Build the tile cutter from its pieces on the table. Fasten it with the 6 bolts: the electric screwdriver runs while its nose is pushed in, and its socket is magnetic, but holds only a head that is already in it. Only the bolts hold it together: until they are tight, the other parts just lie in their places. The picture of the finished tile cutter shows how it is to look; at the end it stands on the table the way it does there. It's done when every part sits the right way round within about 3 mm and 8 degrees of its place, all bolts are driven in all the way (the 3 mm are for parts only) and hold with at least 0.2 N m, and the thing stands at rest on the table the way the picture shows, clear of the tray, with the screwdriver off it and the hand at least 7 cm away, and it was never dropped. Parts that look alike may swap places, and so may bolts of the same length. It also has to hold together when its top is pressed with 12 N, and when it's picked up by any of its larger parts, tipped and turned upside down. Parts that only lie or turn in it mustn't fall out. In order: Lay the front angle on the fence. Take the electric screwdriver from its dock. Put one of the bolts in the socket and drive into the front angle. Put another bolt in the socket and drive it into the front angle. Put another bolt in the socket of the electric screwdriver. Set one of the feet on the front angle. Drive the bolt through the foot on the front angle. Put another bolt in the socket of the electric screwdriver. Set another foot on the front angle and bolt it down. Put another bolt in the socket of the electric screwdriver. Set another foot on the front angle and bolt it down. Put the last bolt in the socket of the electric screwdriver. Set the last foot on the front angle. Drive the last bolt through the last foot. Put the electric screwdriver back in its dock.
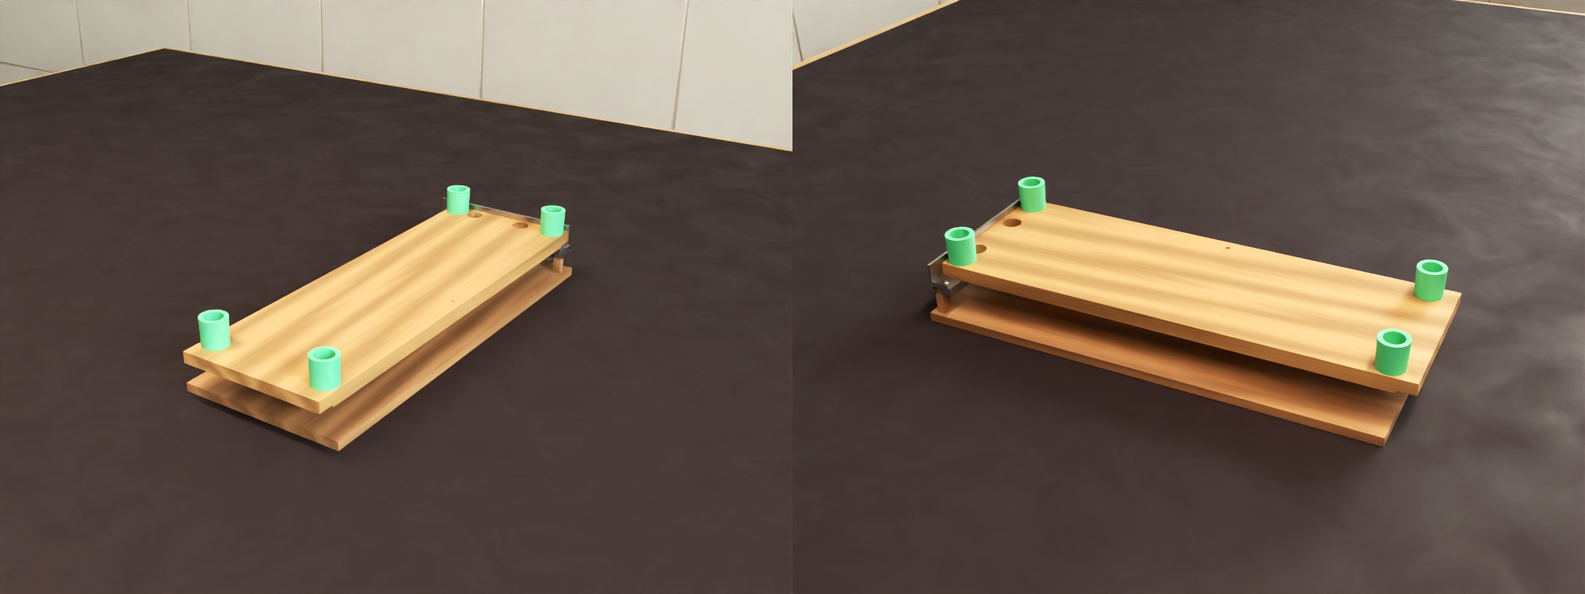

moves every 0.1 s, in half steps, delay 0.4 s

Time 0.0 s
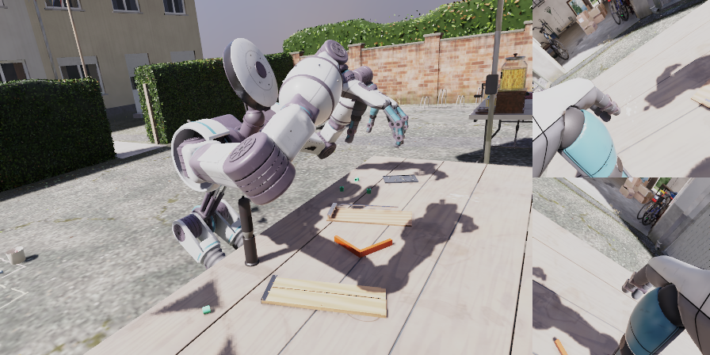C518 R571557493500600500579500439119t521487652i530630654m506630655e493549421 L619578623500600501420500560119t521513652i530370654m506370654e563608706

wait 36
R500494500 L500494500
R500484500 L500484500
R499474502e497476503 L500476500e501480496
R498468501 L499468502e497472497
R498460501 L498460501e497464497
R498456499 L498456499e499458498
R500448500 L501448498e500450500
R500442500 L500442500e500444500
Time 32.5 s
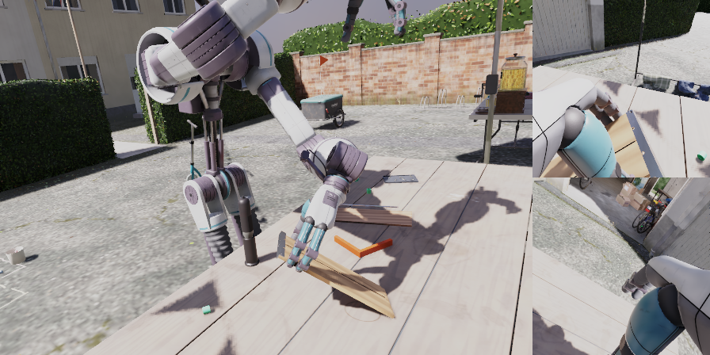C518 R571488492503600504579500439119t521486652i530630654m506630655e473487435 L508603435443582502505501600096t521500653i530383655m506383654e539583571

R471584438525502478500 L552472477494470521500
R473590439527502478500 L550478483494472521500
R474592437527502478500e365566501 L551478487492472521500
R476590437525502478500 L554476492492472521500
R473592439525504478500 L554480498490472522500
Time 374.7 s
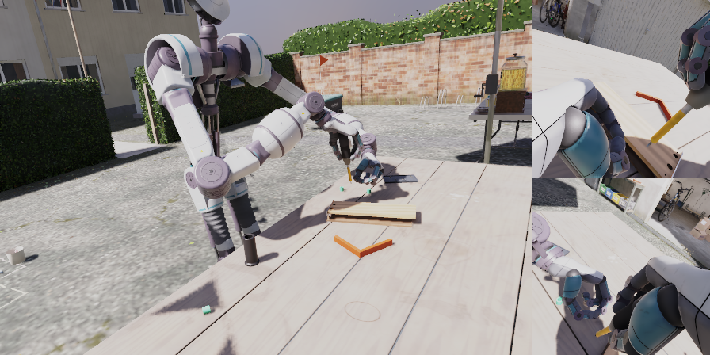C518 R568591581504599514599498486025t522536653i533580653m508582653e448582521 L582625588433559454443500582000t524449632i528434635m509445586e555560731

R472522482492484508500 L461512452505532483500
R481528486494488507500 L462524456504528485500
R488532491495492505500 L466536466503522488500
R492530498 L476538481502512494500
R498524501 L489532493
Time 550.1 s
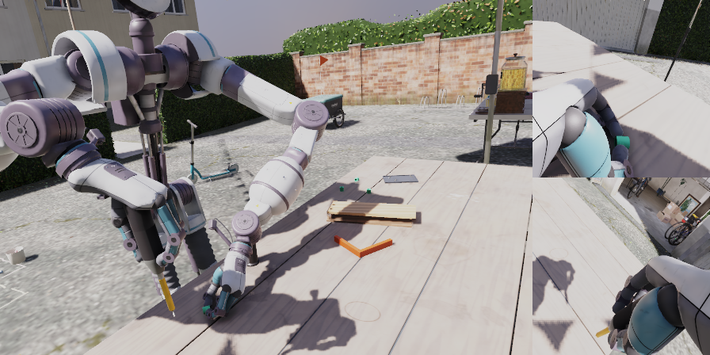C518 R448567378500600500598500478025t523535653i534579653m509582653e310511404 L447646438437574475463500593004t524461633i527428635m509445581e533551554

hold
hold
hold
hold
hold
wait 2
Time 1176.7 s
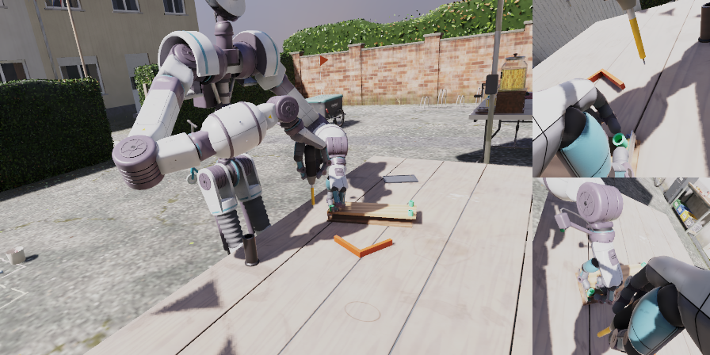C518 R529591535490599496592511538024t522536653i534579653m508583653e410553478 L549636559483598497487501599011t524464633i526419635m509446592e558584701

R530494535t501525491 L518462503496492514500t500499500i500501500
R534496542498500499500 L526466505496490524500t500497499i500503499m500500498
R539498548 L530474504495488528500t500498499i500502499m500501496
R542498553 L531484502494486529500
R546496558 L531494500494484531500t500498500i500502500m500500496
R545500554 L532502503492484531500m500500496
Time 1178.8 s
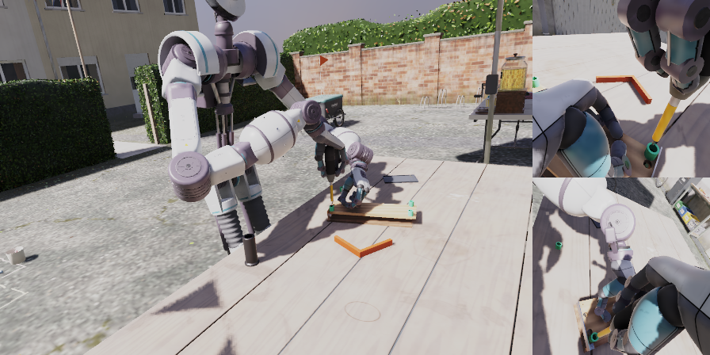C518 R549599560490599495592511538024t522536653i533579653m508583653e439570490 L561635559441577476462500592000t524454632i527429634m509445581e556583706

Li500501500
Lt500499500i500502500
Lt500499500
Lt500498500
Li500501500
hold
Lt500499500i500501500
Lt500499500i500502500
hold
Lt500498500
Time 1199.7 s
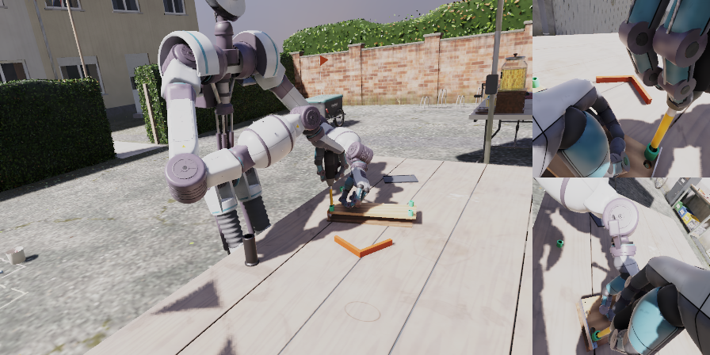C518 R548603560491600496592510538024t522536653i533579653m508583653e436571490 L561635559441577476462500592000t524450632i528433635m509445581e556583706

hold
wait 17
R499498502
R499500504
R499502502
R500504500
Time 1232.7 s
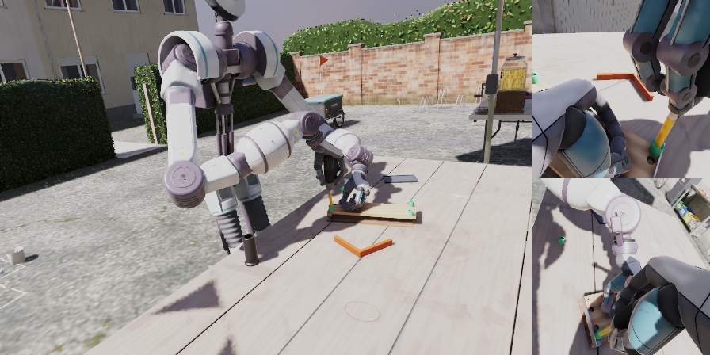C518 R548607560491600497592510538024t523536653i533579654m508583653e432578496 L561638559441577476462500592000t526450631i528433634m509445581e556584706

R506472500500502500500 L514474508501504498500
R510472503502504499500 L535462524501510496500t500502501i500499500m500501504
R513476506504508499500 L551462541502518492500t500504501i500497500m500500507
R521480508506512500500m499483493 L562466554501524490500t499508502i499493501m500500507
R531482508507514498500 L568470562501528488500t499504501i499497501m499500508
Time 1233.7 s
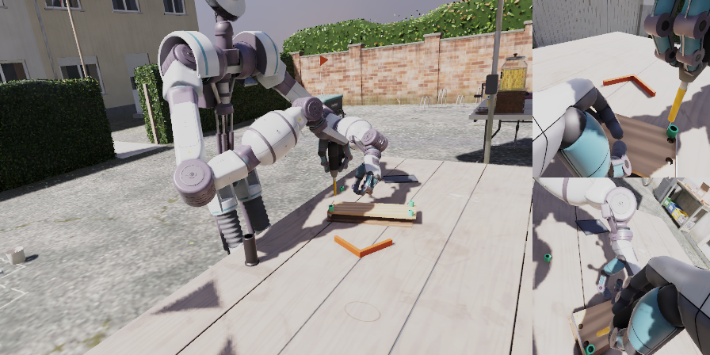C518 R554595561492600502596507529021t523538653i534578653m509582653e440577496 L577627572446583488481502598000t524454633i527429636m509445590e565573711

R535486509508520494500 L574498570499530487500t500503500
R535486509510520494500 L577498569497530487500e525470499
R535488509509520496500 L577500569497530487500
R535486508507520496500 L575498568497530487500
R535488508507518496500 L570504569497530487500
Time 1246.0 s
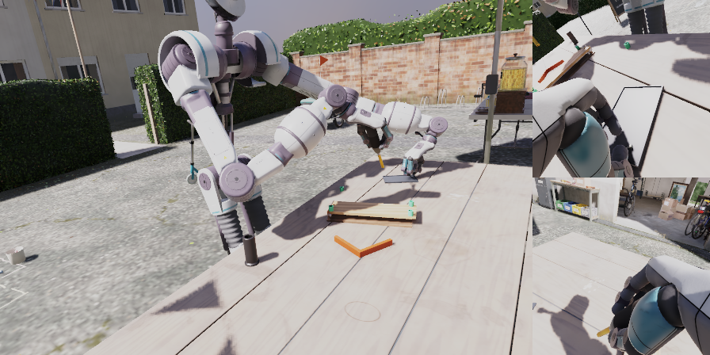C518 R595580573522592534589496454021t523537653i534577653m508581653e468589524 L659644651493600501586506551007t524461633i526422636m508446593e591553688

hold
L500502500
hold
hold
L500502500
hold
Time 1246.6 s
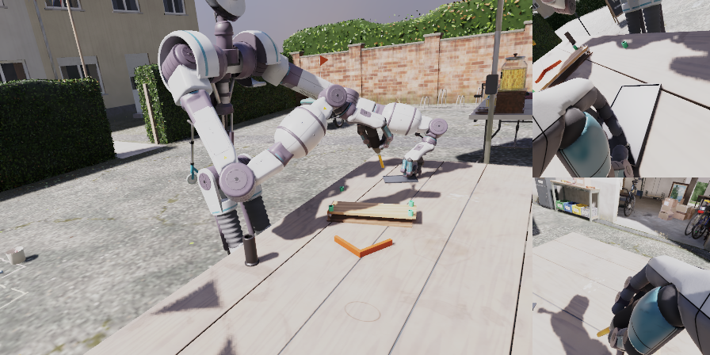C518 R595580573522592534589496454021t523537653i534577653m508581653e468589524 L659645651493600501586505551007t524461633i526422636m508446593e591553688

L498502499
hold
hold
L500502500
hold
Le494514492
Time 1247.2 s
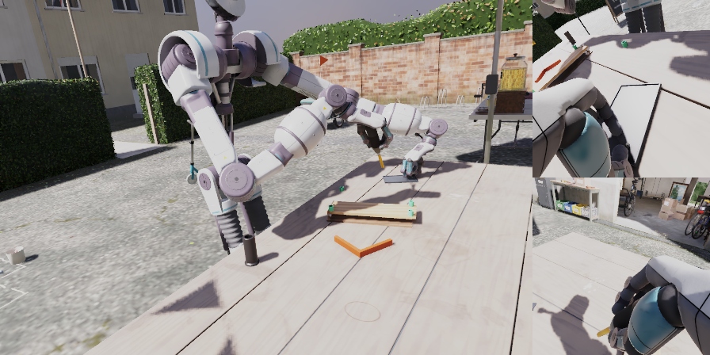C518 R595580573522592534589496454021t523537653i534577653m508581653e468589524 L659645651493600501586505551007t524461633i526422636m508446593e591553687

hold
hold
Lt501500501
hold
hold
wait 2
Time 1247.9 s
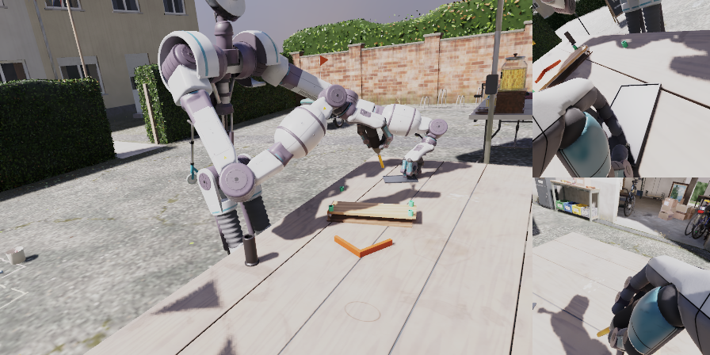C518 R595580573522592534589496454021t523537653i534577653m508581653e468589524 L659645651493600501586505551006t524461633i526422636m508446593e590555687

hold
hold
hold
hold
hold
Lt500501502
hold
hold
hold
Lt501501501
hold
hold
Lt500501500
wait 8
Rt501525492
hold
hold
Lt501502501
hold
hold
hold
L500502500t500501501
L496502499
L494502498
L494502498
L492502498
L492502498
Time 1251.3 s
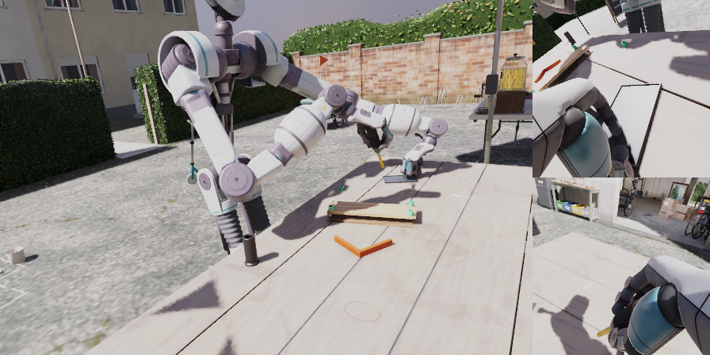C518 R595580573522592534589496454021t523537653i534577653m508581653e468589524 L659645650493600501586505551007t525462633i526422636m508446593e590555687

L494500498t500499500
L495500496500500500500
L493500496t500499499
L493502496
L492504498
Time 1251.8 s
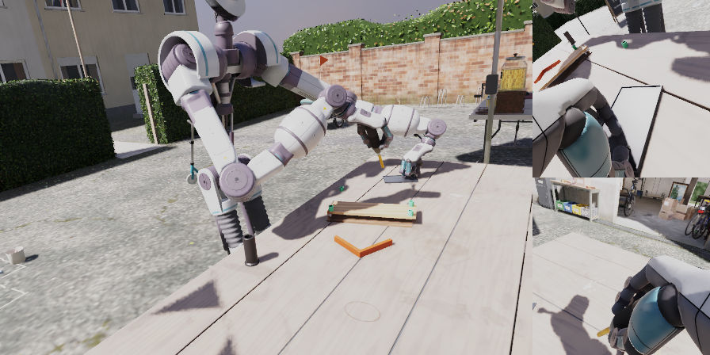C518 R595580573522592534589496454021t523537653i534577653m508581653e468589524 L657645650493600501586505551008t524462634i526422636m508446593e589556689

L493504496
L493502496
L495502496
L494502498
L496502499
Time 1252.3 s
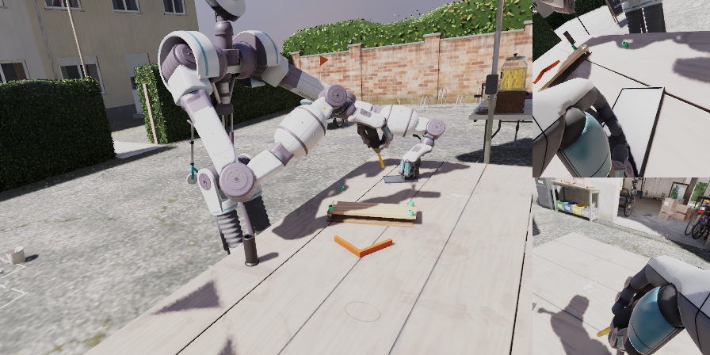C518 R595580573522592534589496454021t523537653i534577653m508581653e468589524 L655646649493600501586505551007t524461633i526422636m508446593e588557691

L500504500
L505502504
L505502504
hold
Lt499501501
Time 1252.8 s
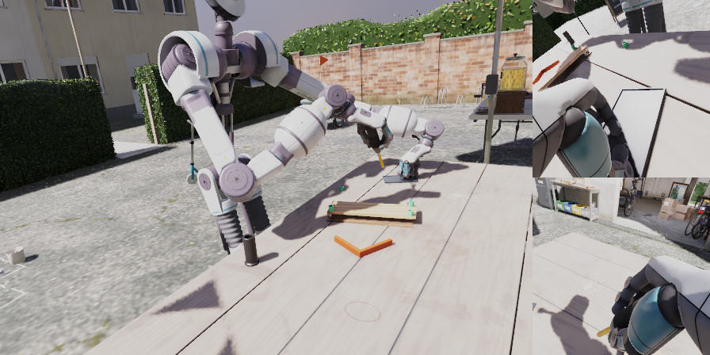C518 R595580573522592534589496454021t523537653i534577653m508581653e468589524 L654646648494600501586505551007t524461633i526422636m508446593e587557692

hold
hold
Le484534477
hold
hold
hold
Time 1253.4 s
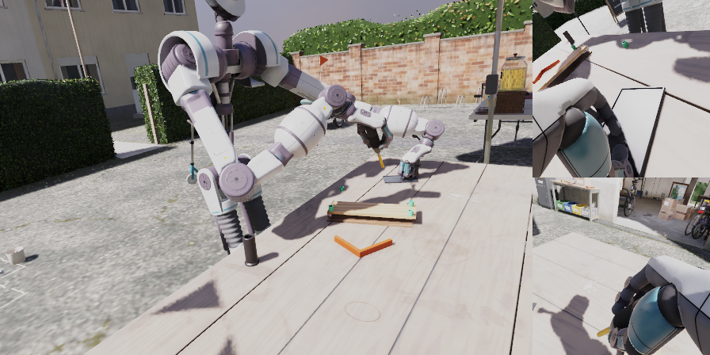C518 R595580573522592534589496454021t523537653i534577653m508581653e468589524 L655646649493600501586505551006t524461633i526422636m508446593e588557691

hold
Lt501501501
hold
hold
hold
hold
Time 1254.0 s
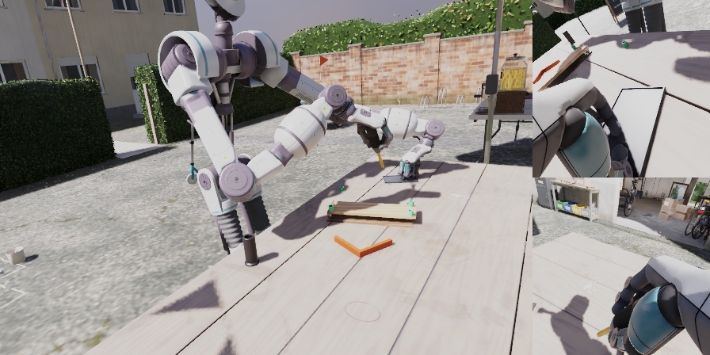C518 R595580573522592534589496454021t523537653i534577653m508581653e468589524 L655646648494600501586505551006t524461633i526422636m508446593e585561688

hold
hold
hold
hold
Lt501502501
hold
hold
hold
hold
hold
hold
hold
Lt500502502
hold
hold
Ri499493498
hold
Lt500502501
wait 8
L501502502
L501498502500498500500
L501496502500492500500t500501500i500501499
L502496501500486500500t500497499i500503499m500500499
L504498501500480500500t501495498i501504499m500501496
L504500499500474500500t501494498i501505499
L504500499499472502500t500497499i500503499m500500496
L504500499498476499500t500497499i500503499m500500496
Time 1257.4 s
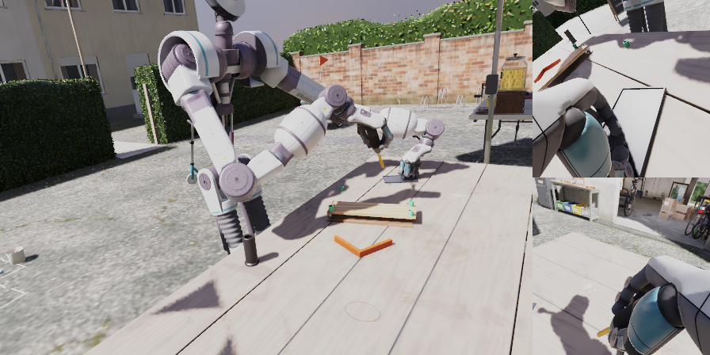C518 R595580573522592534589496454021t523537653i534577654m508581653e468589524 L655646649494600501585505553008t524462634i526422635m508446593e585561689

L504502501498480499500t500497499i500502499m500500496
L502504501500488500500t499502501i499498501m500500499
L500506500500494500500t499502502i499497502m500500503
hold
L500502500t500501501
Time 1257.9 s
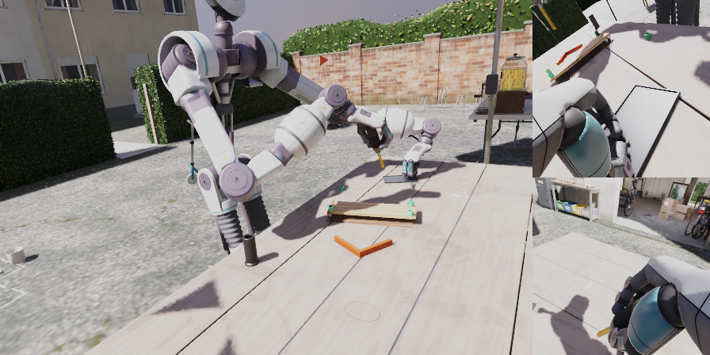C518 R595580573522591534589496454021t523537653i534577654m508581653e468589524 L656645648493600500571505570000t525456632i527428634m508446588e583563693

Lm500500503
hold
Lm500500503
Lm500499502
hold
L500502500t500501501
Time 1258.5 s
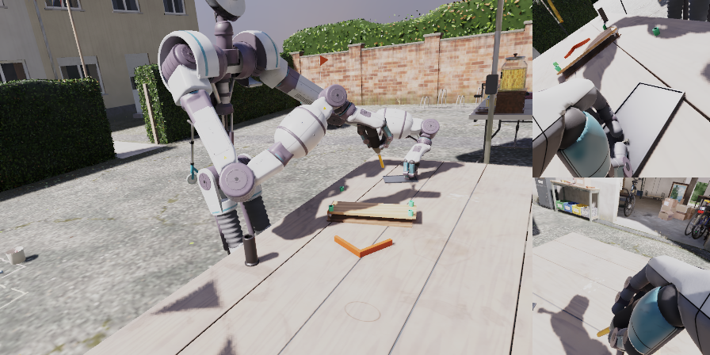C518 R595580573522592534589496454021t523537653i534577654m508581653e468589524 L657646648493600500567505574001t524457633i527425636m508446590e582564694

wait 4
Lt500502501
hold
hold
hold
Le495510496
hold
hold
hold
Lt500501500
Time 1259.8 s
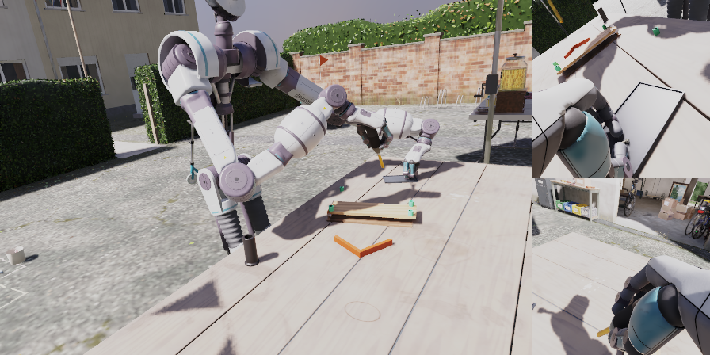C518 R595580573522592534589496454021t523537653i534577654m508581653e468589524 L657646648493600500567505574001t524458633i527425636m509446593e582564694

hold
hold
hold
hold
hold
Lt500500501
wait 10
Lt499500501
hold
hold
Lt500500501
hold
hold
hold
hold
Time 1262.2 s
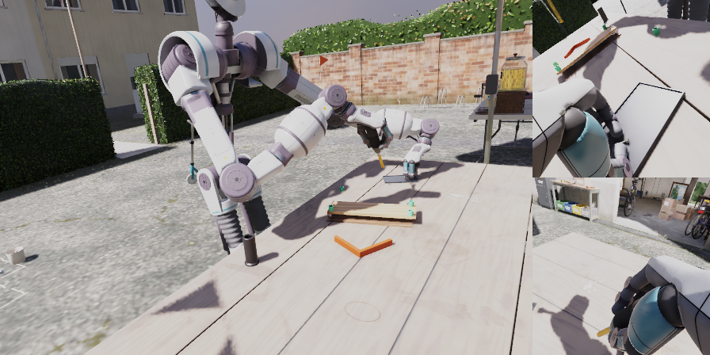C518 R595580573522592534589496454021t523537653i534577654m508581653e468590524 L657646648493600500567505574002t524458633i527425636m509446593e581565694

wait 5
Lt500501500
Lt500501500
Lt500501500
L501502502t500500501
Lt500500501
hold
Lt500498500i501504500
Lt500499499i500502499
Lt501497498i501504498m500500498
L500498500t501495498i501504498m500501496
L500502500
L500500500m500500496
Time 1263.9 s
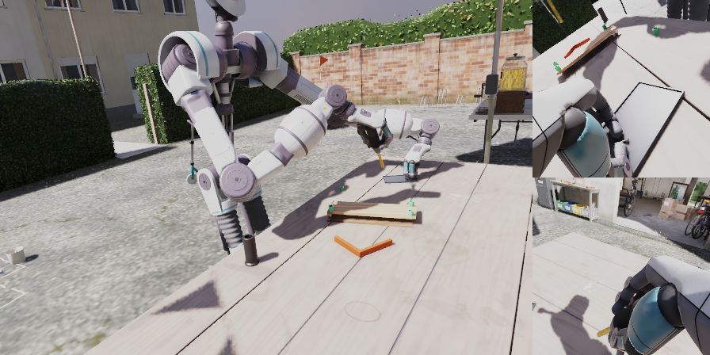C518 R595580573522592534589496454021t523537653i534577654m508581653e468590524 L657646648493600500567505574000t524457633i527427636m509446593e581565694

Lt500498500i500502500m500500496
Lt500498500m500500496
Lt500498500i500502500m500500496
Lt500498499m500500496
Lt500498500m500500496
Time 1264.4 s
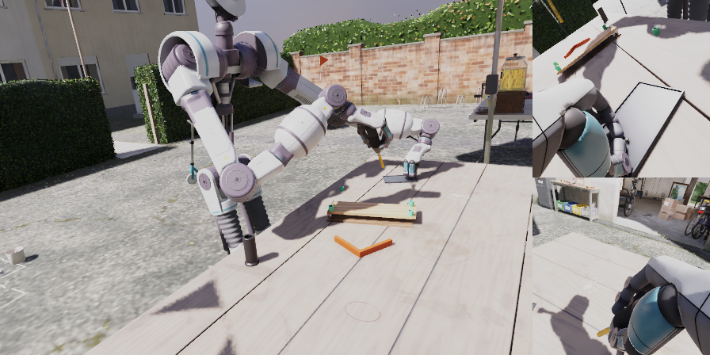C518 R595580573522592534589496454021t523537653i534577654m508581653e468590524 L657646648493600500567505574000t525451631i528432634m509446587e581565694

Lt499503501i499497501m500500496
Lt500500501i500500501m500499501
Lt500498500i500502500
L500502500t500497499m500499502
L500500500t500496499i500503499m500500499
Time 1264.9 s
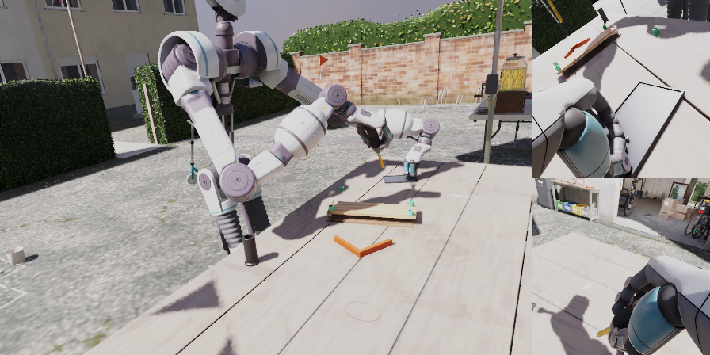C518 R595580573522592534589496454021t523537653i534577654m508581653e468590524 L657646648493600500567505574000t525450632i528433634m509446582e581565694

Li501504498m500500498
Lm500499497
hold
Lt501496498m500499498
hold
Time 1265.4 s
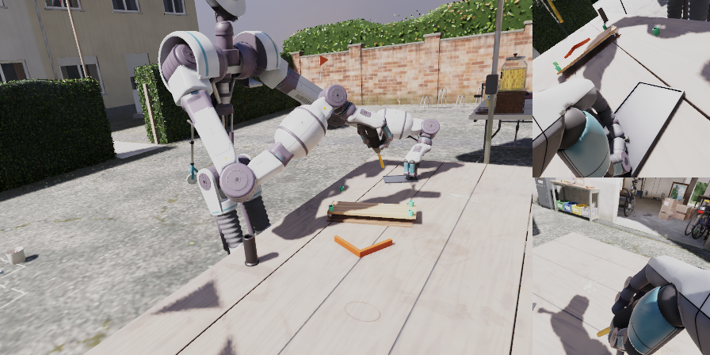C518 R595580573522592534589496454021t523537653i534577654m508581653e468590524 L657646648493600500567505574000t524450632i527432635m509445582e581565694

hold
hold
L500502500
hold
L498502499
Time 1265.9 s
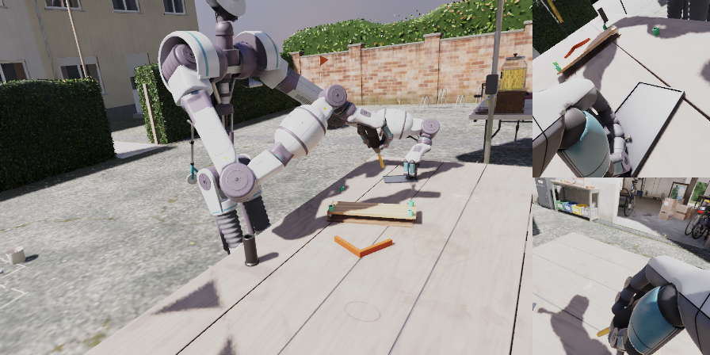C518 R595580573522592534589496454021t523537653i534577654m508581653e468590524 L657646648493600500567505574000t525450632i528433635m509444579e581565694

L498504499
hold
hold
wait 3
Le498508491
hold
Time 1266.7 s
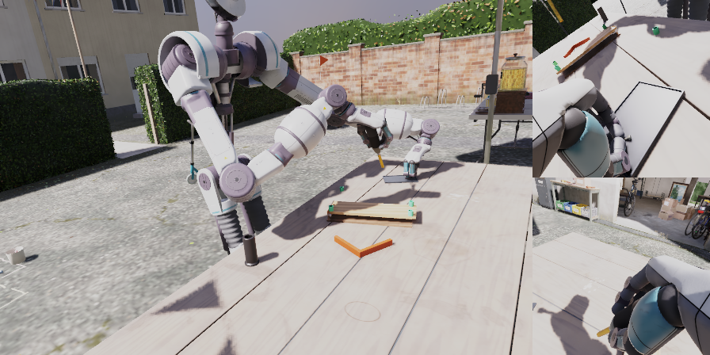C518 R595580573522592534589496454021t523537653i534577654m508581653e468590524 L657646648493600500567505574000t525450632i528433635m509444579e581565694

L499502502
hold
L500502500
hold
hold
hold
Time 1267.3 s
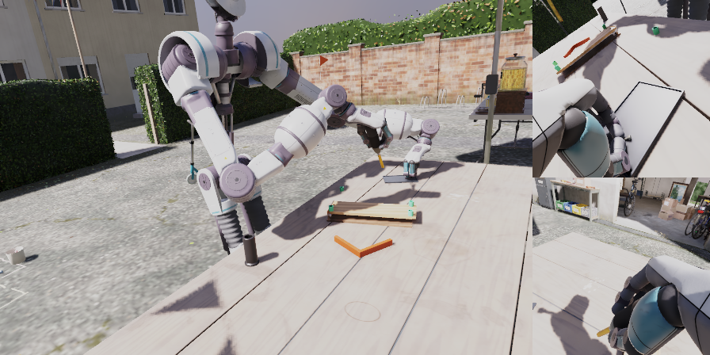C518 R595580573522592534589496454021t523537653i534577654m508581653e468590524 L657646648493600500567505574000t525450632i528433635m509444579e581566693

hold
Ri498492498
hold
hold
hold
Rt500525492
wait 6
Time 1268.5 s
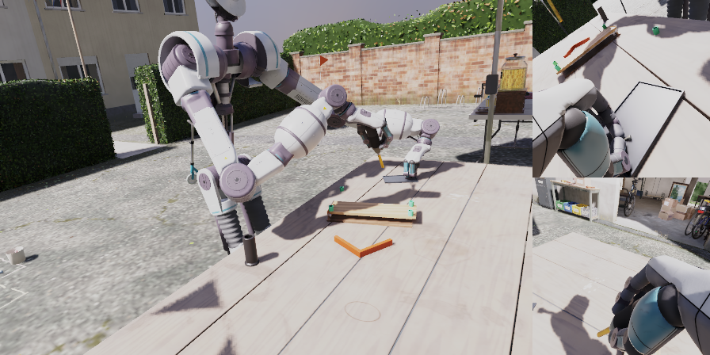C518 R595580573522592534589496454021t522537653i533577654m508581653e468590524 L657646648493600500567505574000t525450632i528433635m509444579e581566693

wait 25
Lt500498499i500502499
Lt500501500i500500501
Li500499500
hold
Lt500501500i500498500
Lt500502500i500498500
Lt500507501i499495500m500500501
Lt500509501i499495500m500501506
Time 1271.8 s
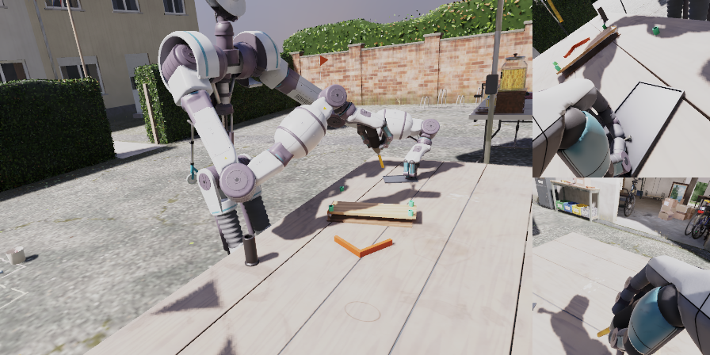C518 R595580573522592534589496454021t522537653i533577654m508581653e468590524 L657646648493600500567505574000t525450632i528432635m509444579e581566693

Lt499510501i499495500m500502509
Lt499508501m500502509
Lt499506501m500500507
Lm500500505
Lt500503502
Lm500500502
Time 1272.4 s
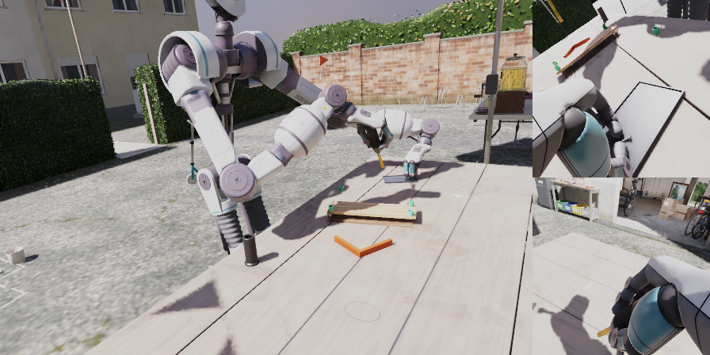C518 R595580573522592534589496454021t522537653i533577654m508581653e468590524 L657646648493600500567505574002t524459632i527426635m509446587e581566693

L499502502t500502502
L497502503t500501502
L495502505
L493504504t500500502
L494502500
L494502498t501499502
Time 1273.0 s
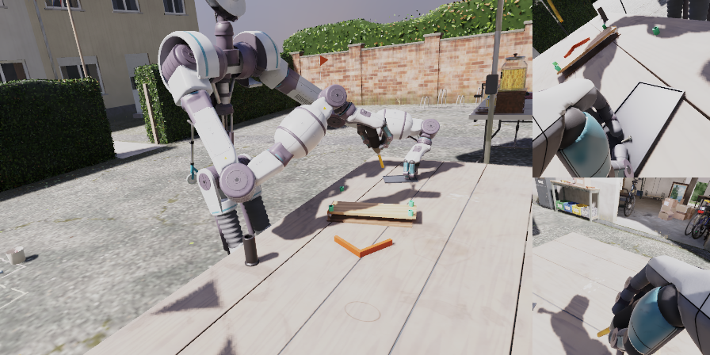C518 R595580573522592534589496454021t522537653i533577654m508581653e468590524 L657646648493600500567505574005t524461633i527425635m509446592e581566693

L495504496
L493504494t501499501
L493502494t501499501
L495502495t500499500
L495502495
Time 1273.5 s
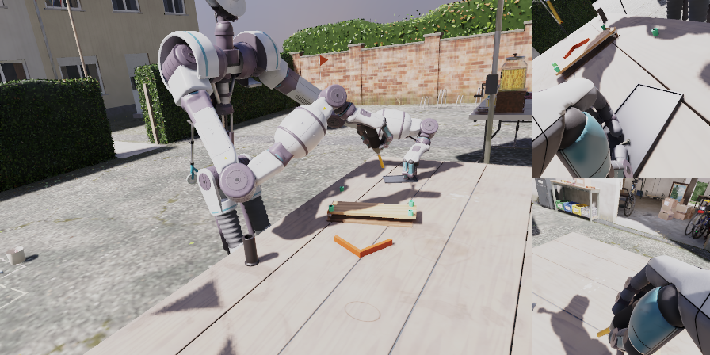C518 R595580573522592534589496454021t522537653i533577654m508581653e468590524 L656646648493600500567505574004t523461634i527425635m509446592e580567695

L495502495
L495500495
L495500495
L495502496
L495502496
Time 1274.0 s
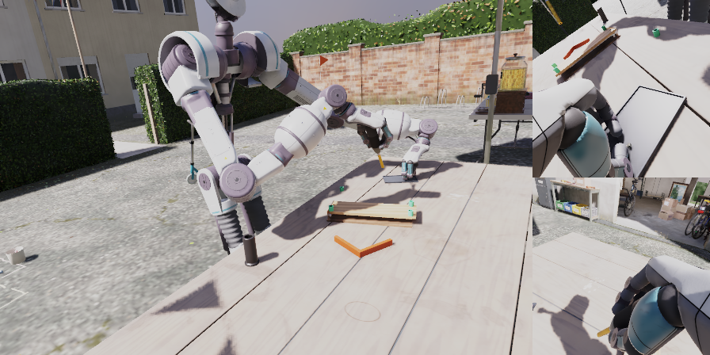C518 R595580573522592534589496454021t522537653i533577654m508581653e468590524 L654646647493600500567505574002t524458634i527425635m509446592e579567695

hold
Lt500500499
L501500502
L505500504
L505500504
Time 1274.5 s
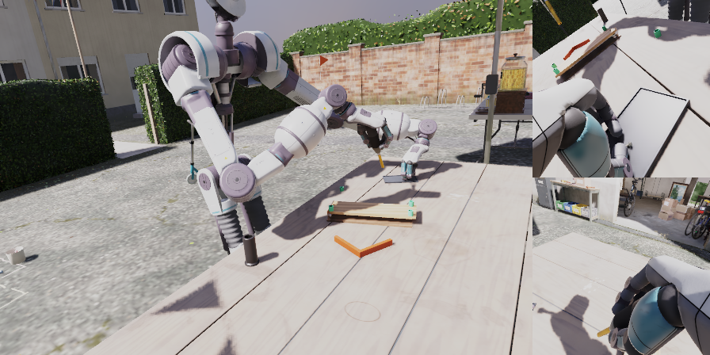C518 R595580573522592534589496454021t522537653i533577654m508581653e468590524 L653646646493600500567505574002t524458634i527425635m509446592e578568696

hold
hold
hold
hold
Le487526472
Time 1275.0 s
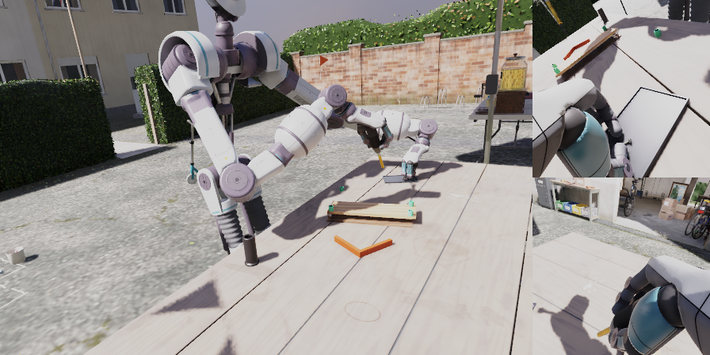C518 R595580573522592534589496454021t522537653i533577654m508581653e468590524 L654646646493600499567505574002t524458633i527425635m509446592e578568695

hold
hold
hold
hold
hold
L500500500
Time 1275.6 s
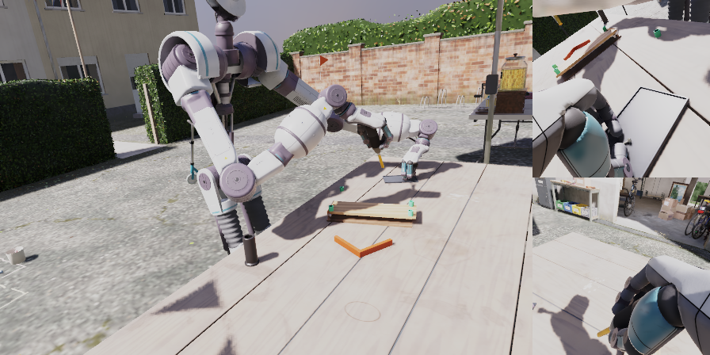C518 R595580573522592534589496454021t522537653i533577654m508581653e468590524 L654646646493600499567505574002t524458633i527425635m509446593e577571692

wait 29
L500498500
L499494502500496500500
L499492504500492500500t500499500
L496496505500490500500t500497499i500502499m500500498
L497500503500490500500t501495498i501504498m500501496
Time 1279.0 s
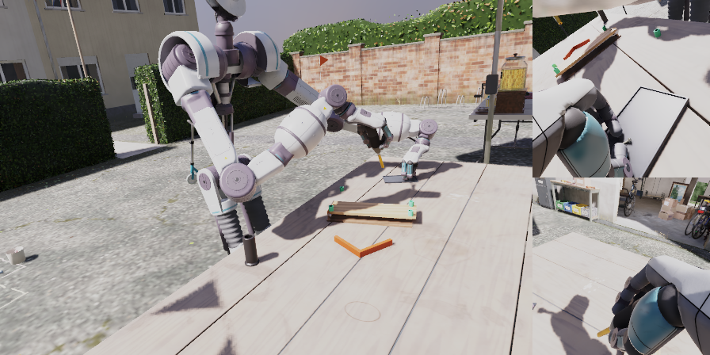C518 R595580573522592534589496454021t522537653i533577654m508581653e468590524 L654646646493600500567505574002t524458633i527425635m509446593e577571692

L499506504500492500500
Lt500502501i500499501m500500502
L500502500498498499500
hold
hold
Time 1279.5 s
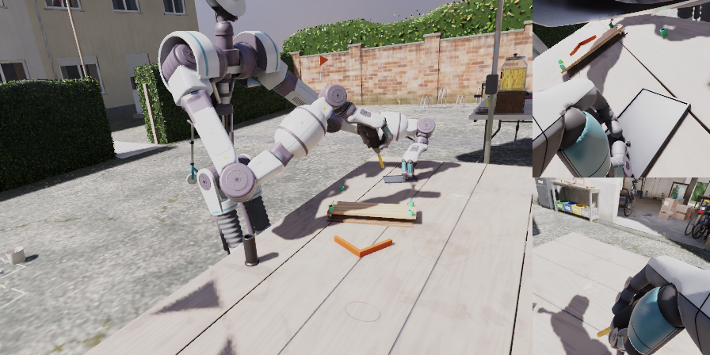C518 R595580573522592534589496454021t522537653i533577654m508581653e468590524 L653645647493600499561505579000t524455632i527428634m509446590e575572694

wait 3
L500502500
hold
L500502500
L500502500
hold
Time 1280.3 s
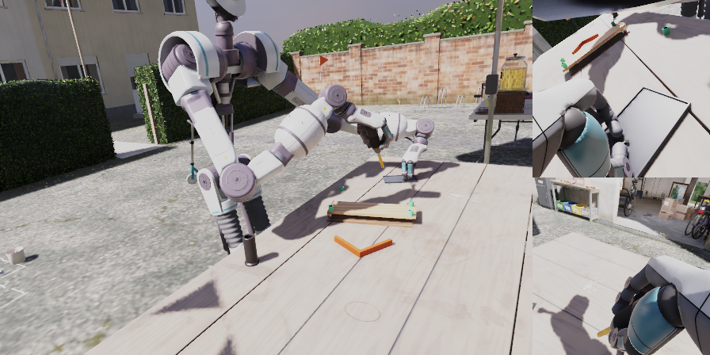C518 R595580573522592534589496454021t522537653i533577654m508581653e468590524 L653646647493600498560505580001t524458633i527426635m509446593e574573695

hold
L498502499
hold
Lt500500501
L500502500
hold
hold
Lt500501501
hold
hold
hold
hold
hold
hold
hold
hold
hold
Lt499502501
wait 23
L502504501
L504502501
Lt500502502
Lt500500501i500501501
Lt500501500i499500500
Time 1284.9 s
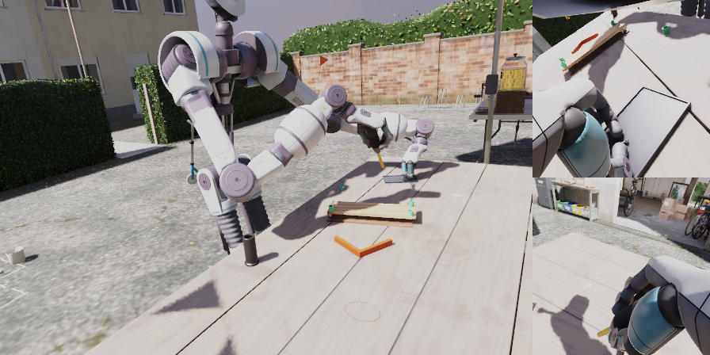C518 R595580573522592534589496454021t522537653i533577654m508581653e468590524 L653646647493600499560505580001t524458633i527426635m509446593e574573695

Lt500498499i500502499m500500499
Lt500495498i500504498m500500496
Li501505498
Lm500500496
Lt500497499m500500496
L500502500i500502500m500500496
